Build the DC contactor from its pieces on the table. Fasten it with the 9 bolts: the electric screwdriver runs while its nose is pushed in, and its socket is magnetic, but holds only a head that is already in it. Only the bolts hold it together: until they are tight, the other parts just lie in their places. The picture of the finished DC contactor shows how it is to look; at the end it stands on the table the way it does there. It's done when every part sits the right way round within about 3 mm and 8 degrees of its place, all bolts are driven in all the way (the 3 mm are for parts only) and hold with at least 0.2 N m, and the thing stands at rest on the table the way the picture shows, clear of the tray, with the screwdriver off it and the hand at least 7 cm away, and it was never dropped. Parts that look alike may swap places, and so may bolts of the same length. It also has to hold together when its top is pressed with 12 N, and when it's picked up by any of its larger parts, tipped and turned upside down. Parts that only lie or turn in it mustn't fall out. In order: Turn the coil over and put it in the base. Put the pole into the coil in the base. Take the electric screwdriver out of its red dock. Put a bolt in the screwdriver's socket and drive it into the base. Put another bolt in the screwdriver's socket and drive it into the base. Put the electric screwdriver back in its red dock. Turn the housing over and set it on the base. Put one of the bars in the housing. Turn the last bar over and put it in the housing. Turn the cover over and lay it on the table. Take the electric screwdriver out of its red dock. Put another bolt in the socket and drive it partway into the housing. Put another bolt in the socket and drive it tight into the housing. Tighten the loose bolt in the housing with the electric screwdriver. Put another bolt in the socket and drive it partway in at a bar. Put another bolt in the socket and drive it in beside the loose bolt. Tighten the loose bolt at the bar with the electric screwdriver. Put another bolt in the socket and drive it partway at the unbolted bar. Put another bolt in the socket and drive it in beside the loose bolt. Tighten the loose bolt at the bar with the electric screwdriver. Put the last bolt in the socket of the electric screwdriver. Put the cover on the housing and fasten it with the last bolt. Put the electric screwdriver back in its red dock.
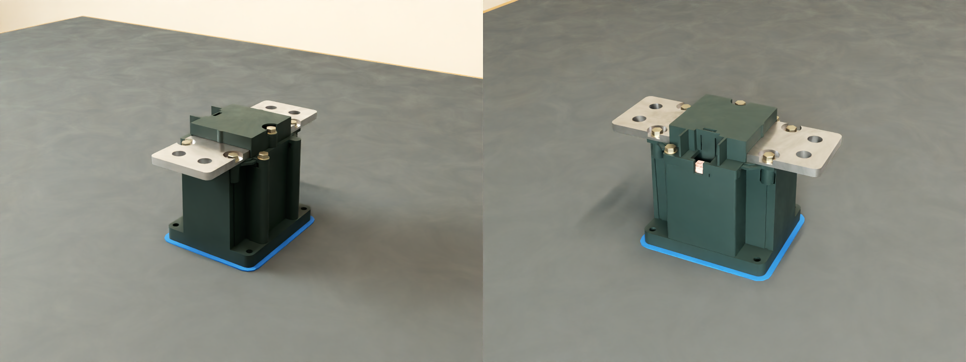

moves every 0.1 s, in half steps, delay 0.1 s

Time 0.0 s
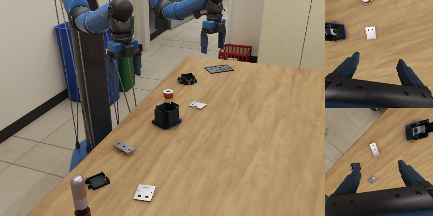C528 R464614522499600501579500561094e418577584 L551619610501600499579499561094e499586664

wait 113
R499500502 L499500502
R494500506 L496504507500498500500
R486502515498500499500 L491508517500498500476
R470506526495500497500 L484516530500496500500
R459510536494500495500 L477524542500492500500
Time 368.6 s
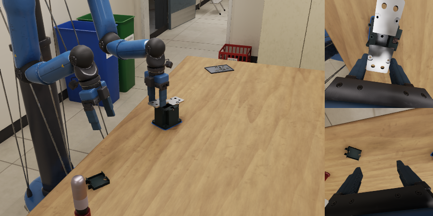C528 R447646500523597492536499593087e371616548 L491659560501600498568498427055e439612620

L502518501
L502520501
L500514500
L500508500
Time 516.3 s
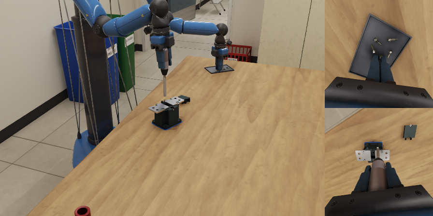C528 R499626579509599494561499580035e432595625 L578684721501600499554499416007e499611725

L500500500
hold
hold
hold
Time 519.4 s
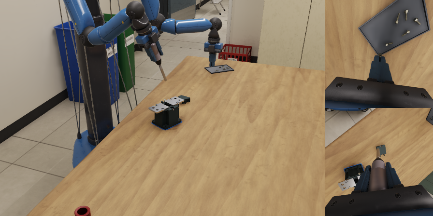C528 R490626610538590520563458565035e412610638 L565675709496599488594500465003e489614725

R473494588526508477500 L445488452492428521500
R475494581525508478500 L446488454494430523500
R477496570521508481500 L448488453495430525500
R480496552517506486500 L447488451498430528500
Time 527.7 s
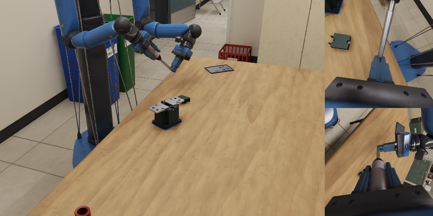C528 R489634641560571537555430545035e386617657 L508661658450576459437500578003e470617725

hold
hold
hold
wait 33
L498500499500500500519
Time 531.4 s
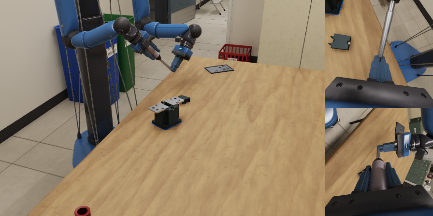C528 R488634641561570537555429545035e386617657 L508661658450576459437500578003e470617725

hold
hold
L500498500
hold
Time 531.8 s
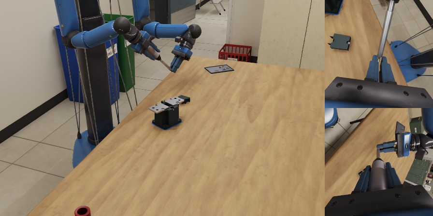C528 R488634641560571537555430545035e386617657 L508661658450576459437501578022e470617725

hold
hold
hold
hold
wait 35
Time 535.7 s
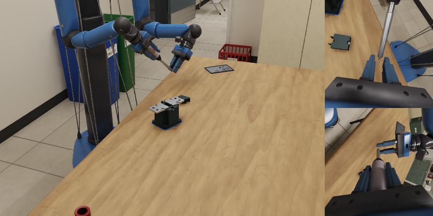C528 R489634641560571537555430545035e386617657 L508661658450576459437500578022e470617725

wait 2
R497494497 L503494503
R494490494 L507488508
R496486480498500501500 L515488514496506495500
R498480465495500504500 L522490518492512488497
R500474446490498507500 L532492524488520483500
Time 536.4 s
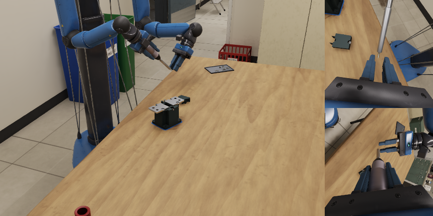C528 R488632638560572536555431546035e388617655 L510659660451577459440504580022e470617725

R504472430484496509500 L540496529484528476500
R513470414483494512500 L547504536482538468500
R521470404479494515500 L548512540480546462500
R524472401477494515500 L550516541479550460497
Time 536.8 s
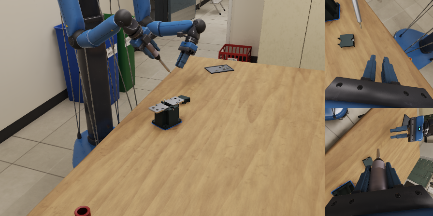C528 R489627624554579530558439554035e398615648 L518659666456580460459522588019e472617724

R526476400477494515500 L550516541479552458500
R526480400478494517500 L550514539481556460497
R524482401479492519500 L550514539486556460500
R521486399479492521500 L552514540488556460500
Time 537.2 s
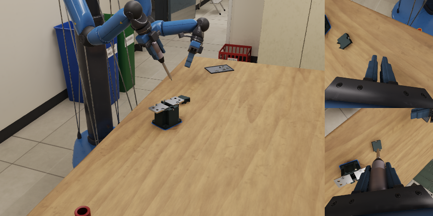C528 R494622601542589519562457566035e414608634 L530662675466586462506542590013e475617724

R520490395479494521500 L550514541488558462500
R521494397480494523500 L548514542491560465500
R519496400480492523500 L548516542493562464500
R518500409482494522500 L550516539494562466503
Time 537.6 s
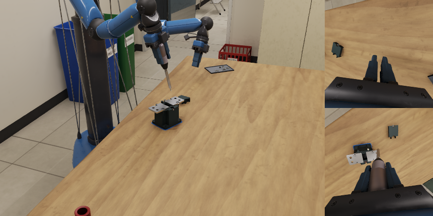C528 R499620579525597508563478574035e428596621 L541666684476591467556541573013e478616724

R518506417485496519500 L550514539497562470500
R514510437488496514500 L548514542499564469500
R509512455490496509500 L546514542499566471497
R505512475494498506500 L546512542503566474500
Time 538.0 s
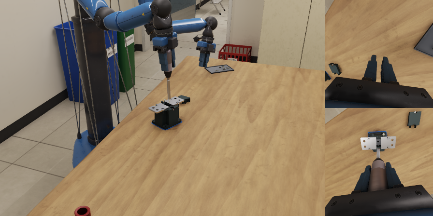C528 R503622561510599498562495578035e437583612 L552669693485595474590524535016e483615724

R501510491 L546510542503566476500
L548512542504566478500
R500500500 L548512542506566479500
L546512542509568481500
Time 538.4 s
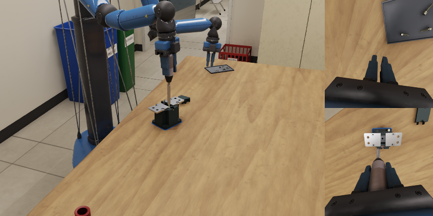C528 R503624557507600495561499579035e439580611 L565673704492598483598505479013e491614724

L547512544509568483500
L545514543508566485500
L543514539509564489503
L538512534510556491500
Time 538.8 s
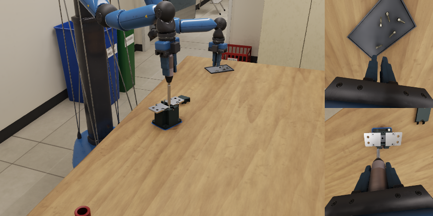C528 R504625557507600495561499579035e439580611 L575676713497600492575497434013e498611724

L532508528508546493500
L520504519506534494500
L512502511503522497497
L506500506502510499500
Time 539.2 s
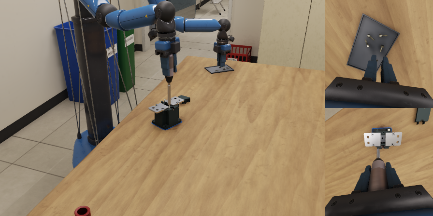C528 R504625557507600495561499579035e439580611 L581678718500600499550499413016e502610724

hold
hold
hold
hold
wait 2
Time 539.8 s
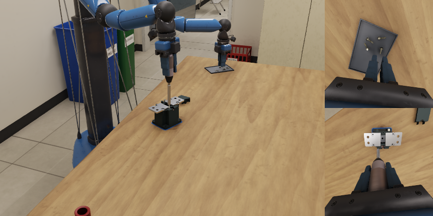C528 R504625557507600495561499579035e439580611 L582678718500600499548499412013e502610724

L498500501499502498503
hold
L500498500500500500500
hold
L501498502500500500497
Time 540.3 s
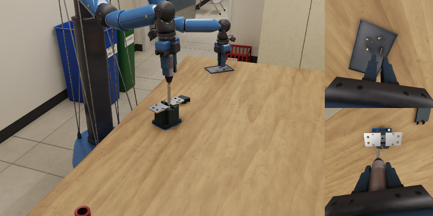C528 R503625557507600495561499579035e439580611 L582678718501600499547499412016e502610724

hold
hold
hold
hold
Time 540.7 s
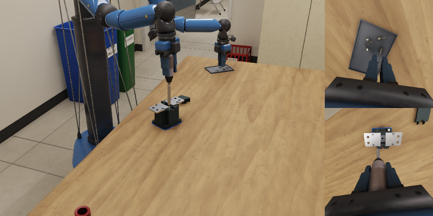C528 R504625557507600495561499579035e439580611 L582678719501600499547499412013e502610725

hold
hold
hold
L498500501500500500503
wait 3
L500498500500500500503
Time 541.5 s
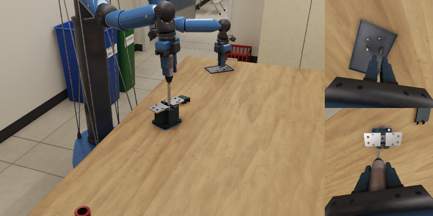C528 R504625557507600495561499579035e439580611 L582678719501600499547499412016e502610725

L500498500500500500497
hold
hold
hold
hold
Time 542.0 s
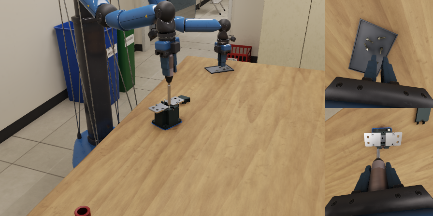C528 R504625557507600495561499579035e439580611 L582678718501600499547499412013e502610724

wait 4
L500500500500500500503
hold
hold
L498498501500500500497
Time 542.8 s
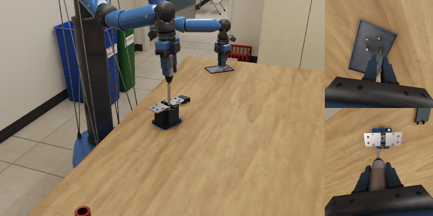C528 R504625557507600495561499579035e439580611 L582678718501600499547499412016e502610724

hold
hold
L501500502
hold
hold
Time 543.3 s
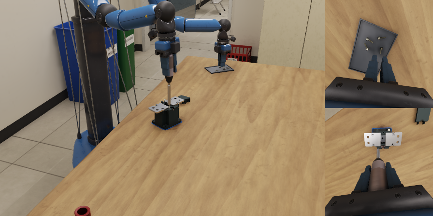C528 R503625557507600495561499579035e439580611 L582678718501600499547499412013e502610724

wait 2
R499498502 L498498501500500500503
R497502503
R496506501
R498508499 L500500500
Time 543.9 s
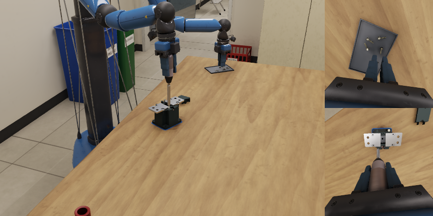C528 R503626557507600495561499579035e438581611 L582678719501600499547499412016e502610724

R498508501 L500500500500500500497
R498506501
R498504501
R498504501
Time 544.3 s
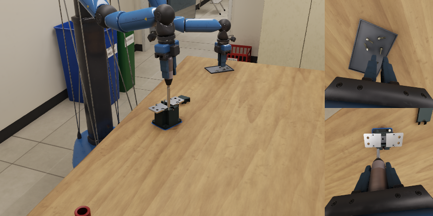C528 R503628557507600495561499579035e438581611 L582678718501600500547499412013e502610724

R501506502
R501506502
R498504501
R498504501
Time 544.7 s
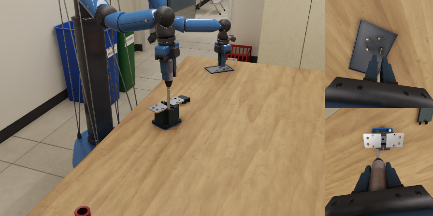C528 R503629557507600495561499579035e438581612 L582678718501600499547499412013e502610724

R498506501 L500500500500500500503
L500500500
hold
hold
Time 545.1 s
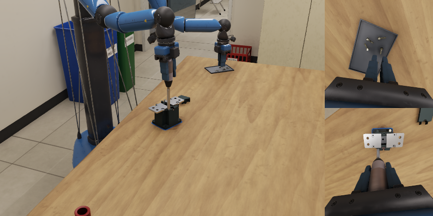C528 R503629557507600495561499579035e438581612 L582678719501600499547499412015e502610724

R500498500 L500500500500500500497
hold
hold
L500498500500500500508
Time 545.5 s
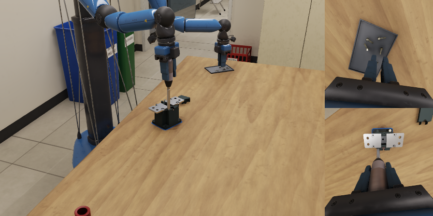C528 R503629557507600495561499579035e438581611 L582678719501600499547499412014e502610724

hold
hold
hold
L500500500500500500497
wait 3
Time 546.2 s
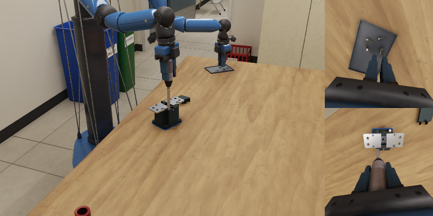C528 R503629557507600495561499579035e438581611 L582678719501600500547499412011e502610724

hold
hold
hold
hold
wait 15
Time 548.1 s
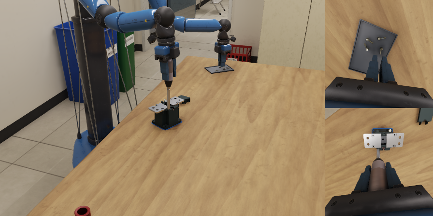C528 R503629557507600495561499579035e438581611 L582678719501600500547499412011e502610724

hold
hold
hold
hold
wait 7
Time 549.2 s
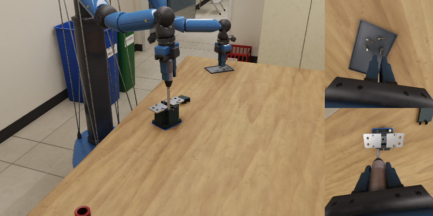C528 R503629557507600495561499579035e438581611 L582678719501600500547499412011e502610724

hold
R500500500
R500506500
R498510501
R498512501
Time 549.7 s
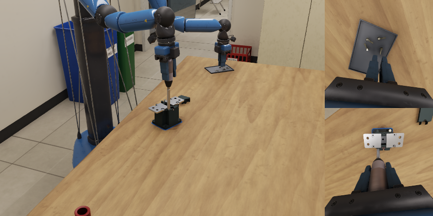C528 R503630557507600495561499579035e438581612 L582678719501600499547499412011e502609724

R500514500
R500514500
R500514500
hold
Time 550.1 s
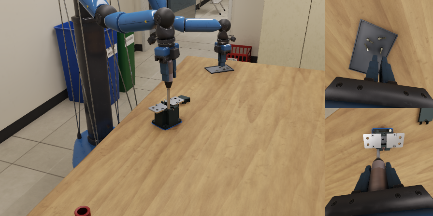C528 R503630557507600495561500579035e438581612 L582678719501600499547499412011e502609724

hold
hold
hold
hold
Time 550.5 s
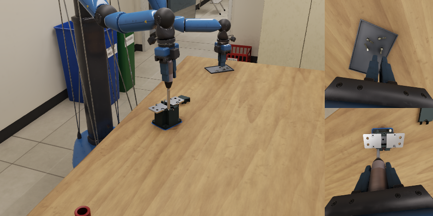C528 R503631557507600495561500579035e438581612 L582678719501600499547499412011e502610724

hold
R498512501
hold
hold
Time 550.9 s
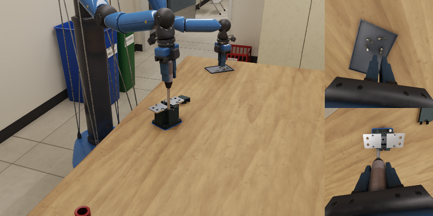C528 R503631557507600495561500579035e438581612 L582678719501600499547499412011e502610724

hold
hold
hold
hold
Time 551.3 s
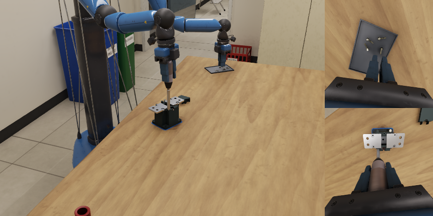C528 R503631557507600495561499579035e438582612 L582678719501600499547499412011e502610724

hold
hold
hold
hold
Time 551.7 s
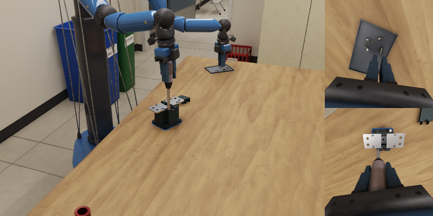C528 R503631557507600495561499579035e438582612 L582678719501600499547499412011e502610724

hold
hold
hold
hold
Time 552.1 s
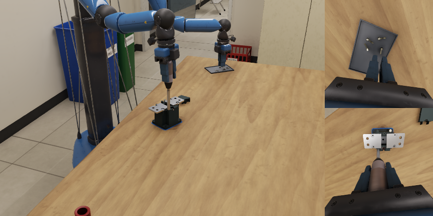C528 R503631557507600495561499579035e438582612 L582678719501600499547499412011e502610724

R500508500500500500500
R498510501
hold
R500510500
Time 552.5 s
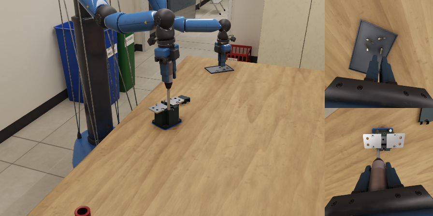C528 R503631557507600495561500579035e438582612 L582678719501600499547499412011e502610724

R500510500500500500500
hold
hold
hold
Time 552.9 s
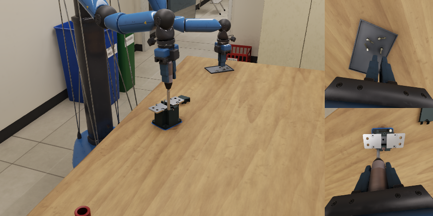C528 R503632557508600495561500579035e437582612 L582678719501600499547499412011e502610724

hold
hold
hold
hold
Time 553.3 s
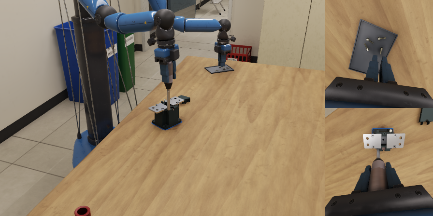C528 R503632557508600495561500579035e437582612 L582678719501600499547499412011e502610724

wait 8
R500506500
R500502500
R500494500
R501484502
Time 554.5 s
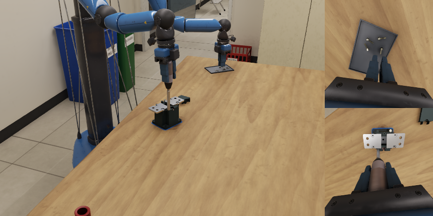C528 R503631557508600495561500579035e437582612 L582678719501600499547499412011e502610724

R498476515
R497468532
R493476552
R490488568501498502500
